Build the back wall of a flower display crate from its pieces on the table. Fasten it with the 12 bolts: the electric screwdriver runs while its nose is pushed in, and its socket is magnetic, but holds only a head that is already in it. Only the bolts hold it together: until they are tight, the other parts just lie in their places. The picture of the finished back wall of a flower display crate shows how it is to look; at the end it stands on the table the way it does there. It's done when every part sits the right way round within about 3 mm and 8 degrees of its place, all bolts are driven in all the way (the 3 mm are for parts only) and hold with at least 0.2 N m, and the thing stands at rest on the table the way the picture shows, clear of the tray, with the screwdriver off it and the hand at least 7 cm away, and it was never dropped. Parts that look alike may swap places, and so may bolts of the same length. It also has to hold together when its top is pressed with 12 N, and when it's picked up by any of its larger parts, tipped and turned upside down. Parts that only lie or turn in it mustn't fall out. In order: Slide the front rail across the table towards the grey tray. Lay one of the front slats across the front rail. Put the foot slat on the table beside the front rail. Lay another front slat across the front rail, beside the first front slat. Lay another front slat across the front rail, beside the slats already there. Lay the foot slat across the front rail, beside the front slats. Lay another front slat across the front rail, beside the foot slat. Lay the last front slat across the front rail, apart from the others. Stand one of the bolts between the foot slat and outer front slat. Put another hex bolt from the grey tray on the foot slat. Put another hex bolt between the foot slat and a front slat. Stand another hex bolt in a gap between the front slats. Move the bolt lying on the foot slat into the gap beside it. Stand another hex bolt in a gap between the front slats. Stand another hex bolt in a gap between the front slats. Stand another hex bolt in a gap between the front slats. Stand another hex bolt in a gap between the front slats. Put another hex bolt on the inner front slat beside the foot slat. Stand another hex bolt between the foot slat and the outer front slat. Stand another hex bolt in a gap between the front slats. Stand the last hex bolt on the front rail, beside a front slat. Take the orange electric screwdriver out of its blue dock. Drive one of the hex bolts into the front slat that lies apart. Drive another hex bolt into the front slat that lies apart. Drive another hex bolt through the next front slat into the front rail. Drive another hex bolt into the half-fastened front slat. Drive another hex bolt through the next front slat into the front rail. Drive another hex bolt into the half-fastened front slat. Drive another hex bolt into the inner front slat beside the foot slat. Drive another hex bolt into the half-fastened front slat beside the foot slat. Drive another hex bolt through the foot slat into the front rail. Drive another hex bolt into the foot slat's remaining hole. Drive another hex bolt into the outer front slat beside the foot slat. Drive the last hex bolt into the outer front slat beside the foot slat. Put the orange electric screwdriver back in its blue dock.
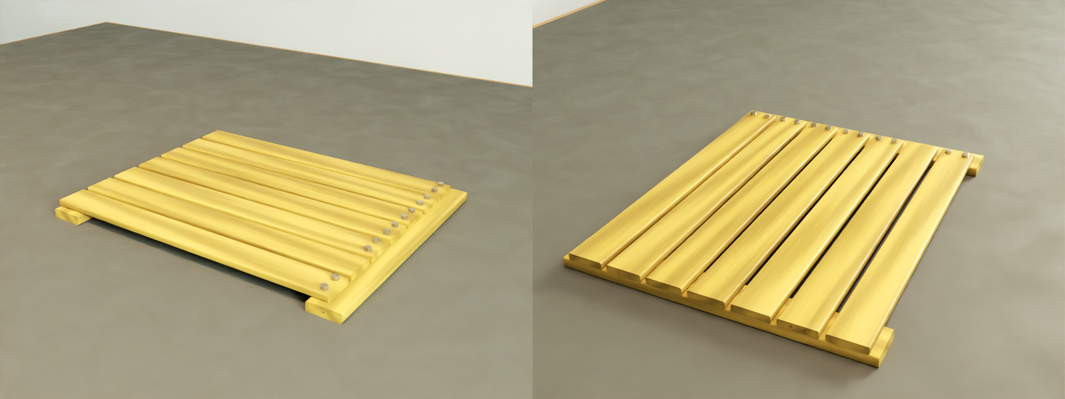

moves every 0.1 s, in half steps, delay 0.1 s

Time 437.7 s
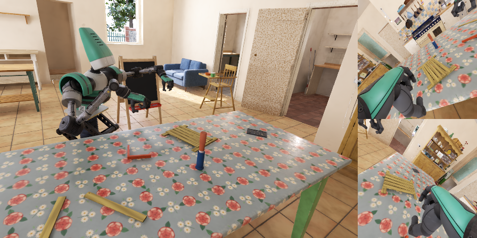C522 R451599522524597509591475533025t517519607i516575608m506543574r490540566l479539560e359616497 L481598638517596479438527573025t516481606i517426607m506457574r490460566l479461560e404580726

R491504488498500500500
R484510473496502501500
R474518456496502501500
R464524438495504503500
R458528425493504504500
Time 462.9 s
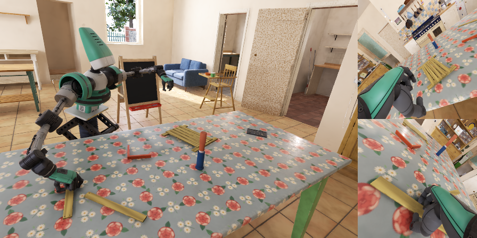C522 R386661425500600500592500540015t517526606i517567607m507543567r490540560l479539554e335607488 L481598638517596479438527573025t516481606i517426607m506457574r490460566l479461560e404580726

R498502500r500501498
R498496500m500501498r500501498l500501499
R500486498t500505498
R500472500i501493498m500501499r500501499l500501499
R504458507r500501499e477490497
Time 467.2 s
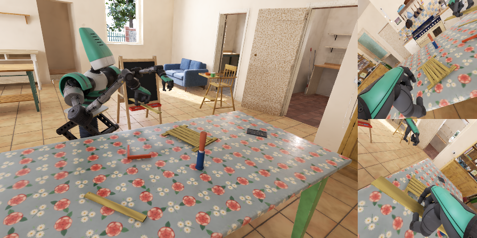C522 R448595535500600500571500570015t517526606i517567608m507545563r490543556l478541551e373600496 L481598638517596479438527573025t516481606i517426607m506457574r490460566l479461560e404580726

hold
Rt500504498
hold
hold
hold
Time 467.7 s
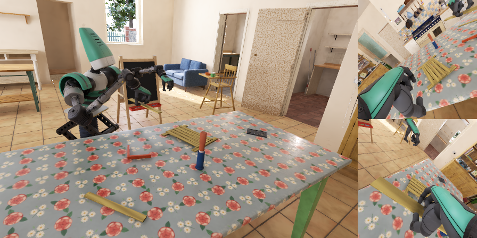C522 R448595535500600500571500571015t517526607i517567607m507545563r490543556l478541551e373600496 L481598638517596479438527573025t516481606i517426607m506457574r490460566l479461560e404580726

hold
hold
hold
hold
Ri501493497
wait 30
B503505496
B508512490
B514520483
B519528478
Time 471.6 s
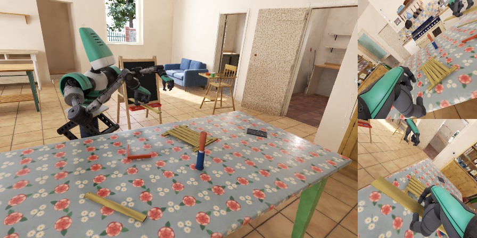C522 R449594535500600500572500570015t517526607i517567607m507545563r490543556l478541551e373600497 L483598637517596479439527574025t516481606i517426607m506457574r490460566l479461560e408580727

B524535472
B528541466
B532546462
B535550458
B538554455
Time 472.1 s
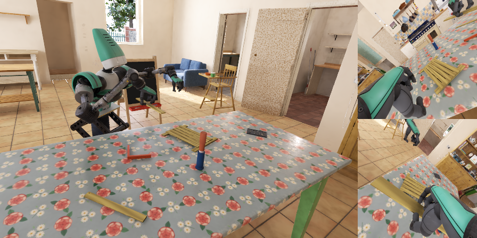C522 R458595538500600500579500562015t517526607i517567607m507545563r490543556l478541551e378600508 L503598635514596477447527581025t516481606i517426607m506457574r490460566l479461560e438580733

B540556453
B540557453
B540557453
B539556454
B538553456
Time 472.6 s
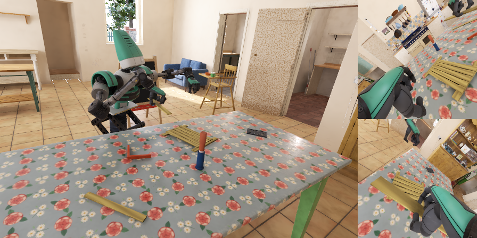C522 R472595540500600500588500547015t517526607i517567607m507545563r490543556l478541551e388600524 L533598628510596475462527588025t516481606i517426607m506457574r490460566l479461560e486580735

B535549459
B531545463
B527539468
B522533473
B517525479
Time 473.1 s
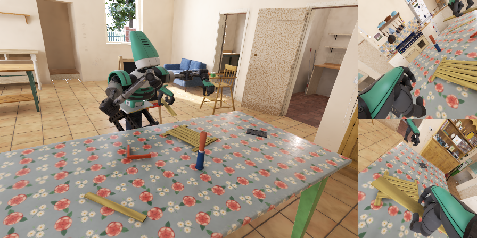C522 R484595539500600500594500534015t517526607i517567607m507545563r490543556l478541551e399600536 L558599618506596474475527593025t516481606i517426607m506457574r490460566l479461560e526580731

B512518485
R494498499 B507510492
hold
hold
hold
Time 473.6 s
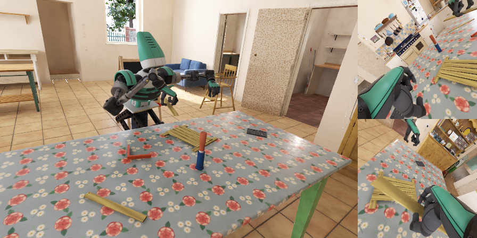C522 R488595539500600500596500529015t517526607i517567607m507545563r490543556l478541551e403600540 L565599613505596474480527594025t516481606i517426607m506457574r490460566l479461560e539580728

hold
hold
hold
hold
hold
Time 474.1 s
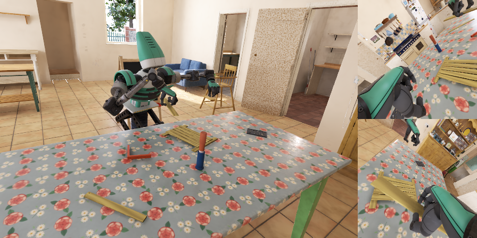C522 R488595539500600500596500529015t517526607i517567607m507545563r490543556l478541551e403600540 L565598614505596474480527594025t516481606i517426607m506457574r490460566l479461560e539580728

hold
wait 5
R500500502
R506504507500498500500
R513512514500496500500
R525522523498492502500
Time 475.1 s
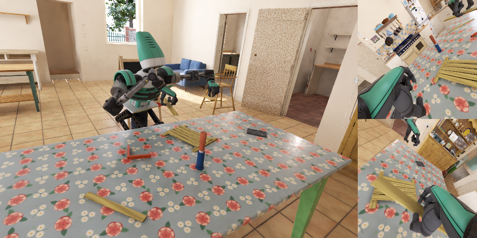C522 R488595539500600500596500530015t517526607i517567607m507545563r490543556l478541551e403600540 L565598614505596474480527594025t516481606i517426607m506457574r490460566l479461560e539580728

R536532535498490502500
R546544545496486503500
R552554552496484503500
R557556556499482504500
R559556557499482504500
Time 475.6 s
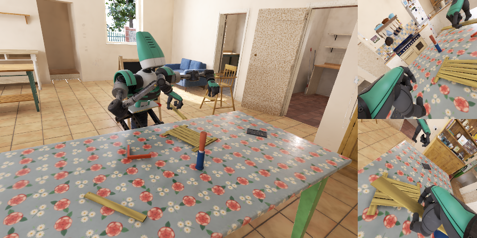C522 R498605549497600498592503540015t517526607i517567607m507545563r490543556l478541551e411604542 L565598614505596474480527594025t516481606i517426607m506457574r490460566l479461560e539580728

R561556559496482503500
R562556561496482503500
R561554559496482503500
R559554557496482503500
R557556558498484502500
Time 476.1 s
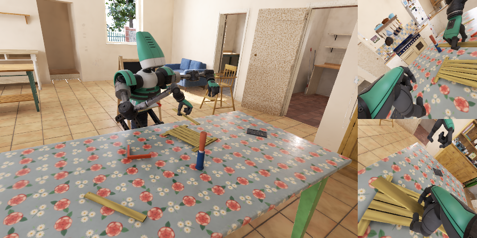C522 R514621564493600495583508555015t517526607i517567607m507545563r490543556l478541551e425609548 L565598614505596474480527594025t516481606i517426607m506457574r490460566l479461560e539580728

R557556559498484502500i501494498
R557556559496482503500
R559556557496482503500
R557556556496484503500
R554554552498484500500i501493497
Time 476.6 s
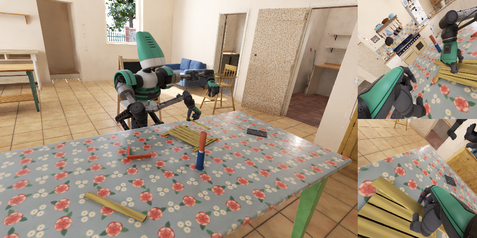C522 R530636580490599492573513567015t517526607i517567608m507545563r490543556l478541551e440611558 L565598614505596474480527594025t516481606i517426607m506457574r490460566l479461560e539580728

R544554544498486500500
R531554532498490500500
R521546520498494500500
R513534512
R505522505
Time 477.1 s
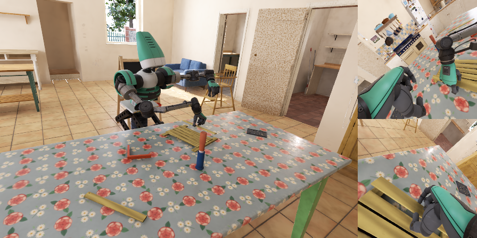C522 R540651590489599489565516575015t517526607i517567608m507545563r490543556l478541551e450612568 L565598614505596474480527594025t516481606i517426607m506457574r490460566l479461560e539580728

R498514502
R498506500
hold
hold
hold
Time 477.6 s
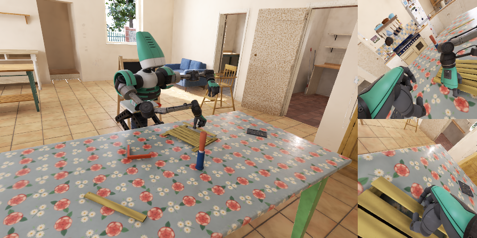C522 R541654591490599489565515575015t517526607i517567608m507545563r490543556l478541551e451614569 L565598614505596474480527594025t516481606i517426607m506457574r490460566l479461560e539580728

hold
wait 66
R498502500
R496506499
R496510499498500498500
R496512501496500499500
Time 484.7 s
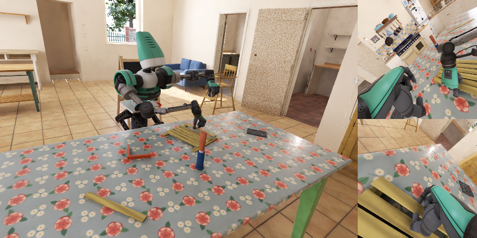C522 R541655591490599488565515575015t517526607i517567608m507545563r490543556l478541551e450614569 L565598614505596474480527594025t516481606i517426607m506457574r490460566l479461560e539580728

R496512501
R498510500
R498508500
hold
R500502500
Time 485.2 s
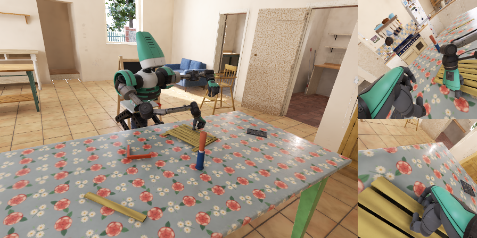C522 R540658591490599487565516574015t517526607i517567608m507545563r490543556l478541551e449615569 L565598614505596474480527594025t516481606i517426607m506457574r490460566l479461560e539580728

R500500500
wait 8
Ri501493496
hold
hold
Ri501493497
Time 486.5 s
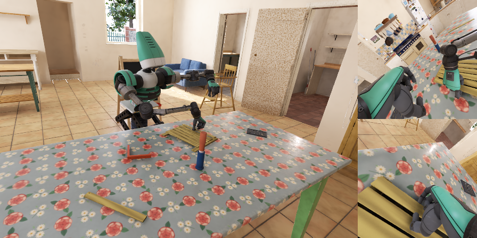C522 R540658591490599487565516574015t517526607i517567607m507545563r490543556l478541551e449616569 L565598614505596474480527594025t516481606i517426607m506457574r490460566l479461560e539580728

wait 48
R500496500
R500494500
R500496502
hold
R500502502
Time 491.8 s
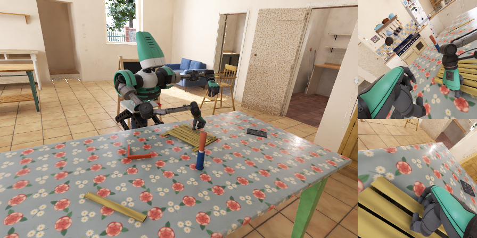C522 R540658591490599487565516574015t517526607i517567607m507545563r490543556l478541551e449615569 L565598614505596474480527594025t516481606i517426607m506457574r490460566l479461560e539580728

hold
R500502502
R500502500
hold
hold
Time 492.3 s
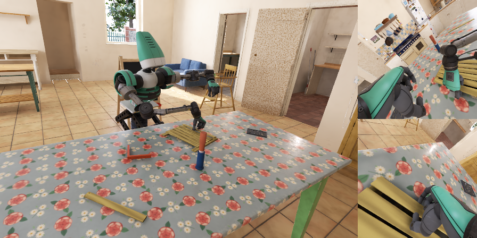C522 R540658591490599487565517574015t517526607i517567607m507545563r490543556l478541551e449616569 L565598614505596474480527594025t516481606i517426607m506457574r490460566l479461560e539580728

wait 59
R500500500
hold
hold
hold
hold
hold
hold
hold
hold
hold
hold
hold
hold
hold
hold
hold
hold
hold
hold
hold
hold
hold
hold
hold
hold
hold
hold
hold
hold
hold
hold
hold
hold
hold
hold
Ri501494498
hold
hold
R498502500
hold
hold
hold
hold
hold
hold
hold
hold
hold
hold
hold
Rt500504498
hold
hold
hold
hold
hold
hold
hold
hold
hold
hold
Rt500503499i501496499
Rt500501500i500499500
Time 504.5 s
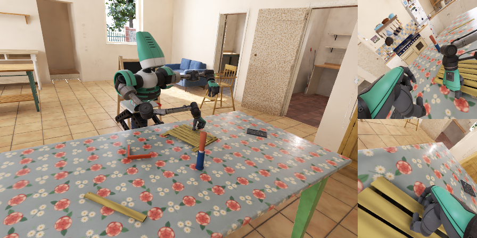C522 R540658591490599487565516574015t517526606i517567607m507545563r490543556l478541551e449616569 L565598614505596474480527594025t516481606i517426607m506457574r490460566l479461560e539580728

Rt500499500i500501500
Rt500498500i500502500
hold
Ri500501500
R500498502t499496500i499503500
Rt499494500i499505500m500499505r500499502l501498502
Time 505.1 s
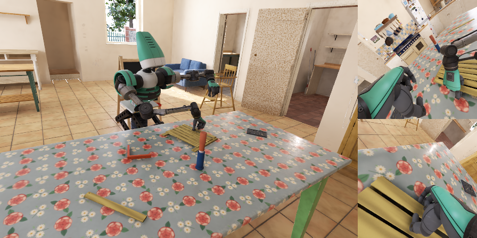C522 R540659591490599487565517574018t517524607i517569608m507545563r490543556l478541551e449616569 L565598614505596474480527594025t516481606i517426607m506457574r490460566l479461560e539580728

R500496500t500495500i499505500m500500506r500498506l500498505
R500494498m500500506r500498504
R497494496t501500500m500500506r500498506
R494498493t500501500m500499505r500499505l501500502
R492500493e492496489
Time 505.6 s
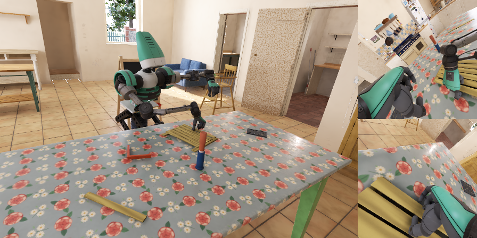C522 R540658591490599487565517574026t516519607i516574608m507544570r490541561l478539555e449616569 L565598614505596474480527594025t516481606i517426607m506457574r490460566l479461560e539580728

R495498495m500500502l500500502
R497498496r500500501l500500502
R498500498
R498500498l500500502
R498498498
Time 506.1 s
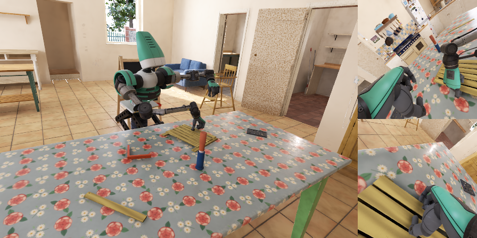C522 R539658590490599487565517574025t516519607i516575608m507544574r490540566l479539558e448615567 L565598614505596474480527594025t516481606i517426607m506457574r490460566l479461560e539580728

R498498498
hold
R498500498
hold
R498500498
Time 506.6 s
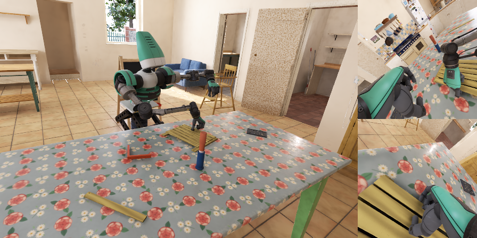C522 R539658589490599487565516574025t516519607i516575608m507544574r490540566l478539560e448615567 L565598614505596474480527594025t516481606i517426607m506457574r490460566l479461560e539580728

hold
R498500498
hold
R498498498
R498498498
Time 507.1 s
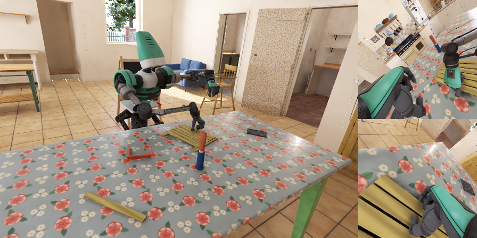C522 R538658589490599487565516574025t516519607i516575608m507544574r490540566l478539560e447615567 L565598614505596474480527594025t516481606i517426607m506457574r490460566l479461560e539580728

hold
R503500505
R508498507i500499500
R505494505
R502486502
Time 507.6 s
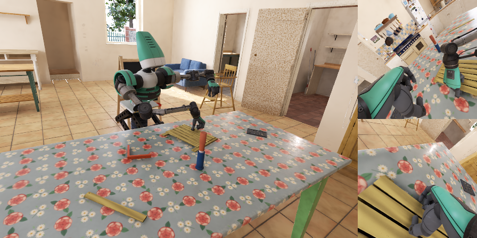C522 R539658590490599487565517574025t516519607i516575608m507544574r490540566l478539560e448615567 L565598614505596474480527594025t516481606i517426607m506457574r490460566l479461560e539580728

R500472502
R501458504
R498448502
R498448500
R498458498
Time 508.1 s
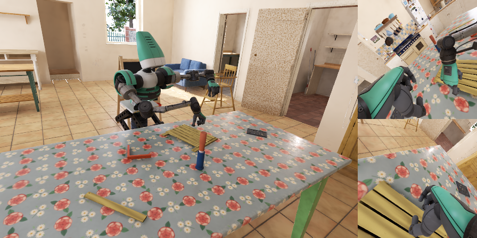C522 R539648590490599487565516574024t516519607i516574608m507544574r490540566l478539560e449612566 L565598614505596474480527594025t516481606i517426607m506457574r490460566l479461560e539580728

R498472500
hold
R500496500
hold
hold
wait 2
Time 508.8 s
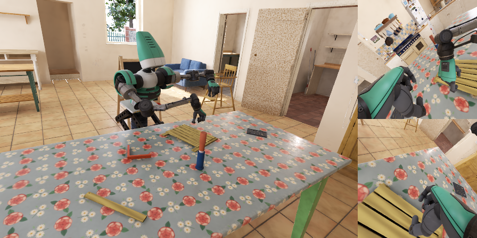C522 R539643590490599487565516574024t516519607i516574608m507544574r490540566l478539560e450610566 L565598614505596474480527594025t516481606i517426607m506457574r490460566l479461560e539580728

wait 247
R494496493500504498500
R488490484502508498500
R477480470503512495500
R465470460503516493500
R452464447504522491500
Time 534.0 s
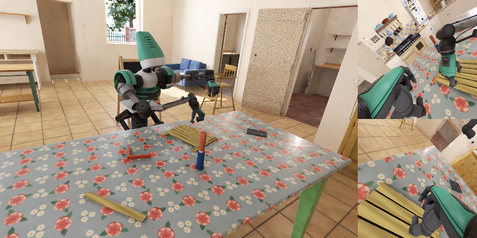C522 R536640586492599488570514570024t516519607i516574608m507544574r490540566l478539560e446611563 L565598614505596474480527594025t516481606i517426607m506457574r490460566l479461560e539580728

R446456436506528489500
R440452431506530489500
R439450431504530489500
R441454433504530489500e425496463
R445456432506528489500
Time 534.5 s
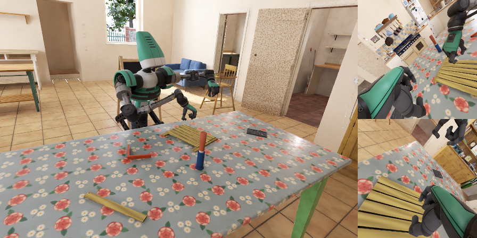C522 R521628568501600493587502550024t516520607i516574608m507544574r490540566l478539560e427614551 L565598614505596474480527594025t516481606i517426607m506457574r490460566l479461560e539580728

R444454430506528489500
R440452431506530489500
R439452431506530489500
R437452432506530489500
R437452432506530489500
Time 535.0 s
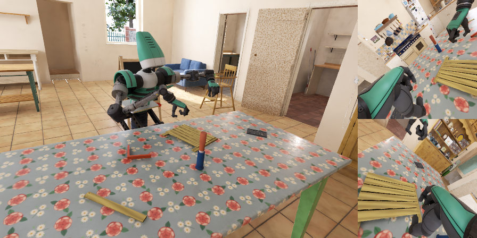C522 R506616550512599497597490524024t516520607i516574608m507544574r490540566l478539560e407612545 L565598614505596474480527594025t516481606i517426607m506457574r490460566l479461560e539580728

R436452430506528489500
R437454432506528491500
R439456435504528491500
R450458445504526491500
R460466453504522491500
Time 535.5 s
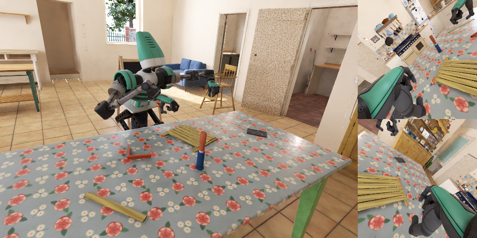C522 R489603532521598497598479497024t516519607i516574608m507544574r490540566l478539560e388608543 L565598614505596474480527594025t516481606i517426607m506457574r490460566l479461560e539580728

R471476467503516493500
R479484480501510496500
R490492490
hold
hold
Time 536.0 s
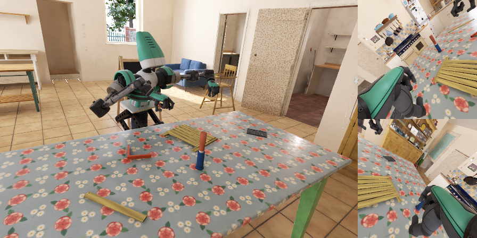C522 R484598525526597497596474486024t516519607i516574608m507544574r490540566l478539560e381606544 L565598614505596474480527594025t516481606i517426607m506457574r490460566l479461560e539580728

hold
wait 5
B499496494
B497489482
B494480469
B491472457
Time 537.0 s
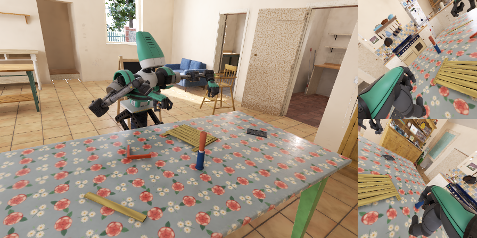C522 R480598524525597496595475484024t516520607i516574608m507544574r490540566l478539560e376606544 L563599610504596473482527595025t516481606i517426607m506457574r490460566l479461560e538580724

B488464446
B486459436
R496498501500500500500 B484455430
B483453426
B483452424
